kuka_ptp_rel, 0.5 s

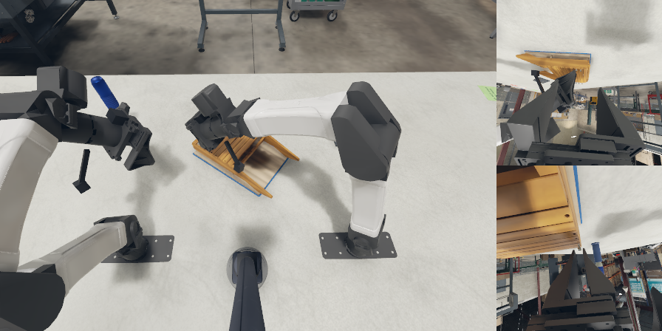R joints 56 22 97 12 91 -1, 348 127 845, 42 61 -67, -83 55 -2, 14. L joints -5 -37 121 68 59 -47, 247 256 940, 45 -48 -75, 75 66 3, 70. Camera -90 -1 1392, 55 -1 -84, -2 -100 0

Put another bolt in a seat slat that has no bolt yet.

R: PTP_REL {A1 -12.13, A2 -2.46, A3 -6.62, A4 12.20, A5 -2.80, A6 0.54}
